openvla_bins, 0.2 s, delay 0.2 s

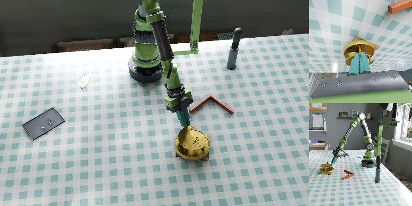R 117 75 1426, 28 87 40, 83 -43 35, 6. Camera 1974, 0 -65 -76

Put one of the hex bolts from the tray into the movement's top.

128 127 127 128 128 128 0
